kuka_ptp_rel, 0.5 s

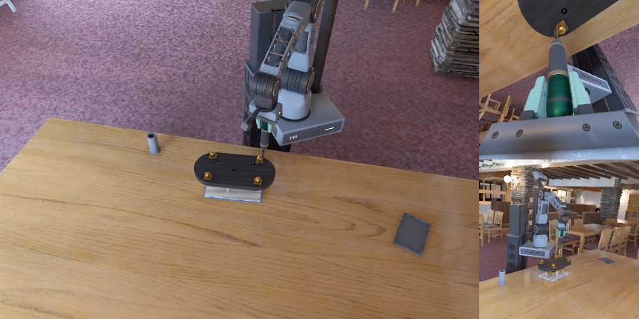R joints 45 2 114 1 76 4, 293 -232 296, -14 15 -98, -76 -65 1, 30. Torso joints 480. Base. Camera 1112 -624 1088, -64 23 -73, 33 94 1

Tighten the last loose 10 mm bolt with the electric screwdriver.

PTP_REL {A1 0.02, A2 0.42, A3 0.47, A4 0.00, A5 -0.87, A6 -0.03}
GRIP(0.0)
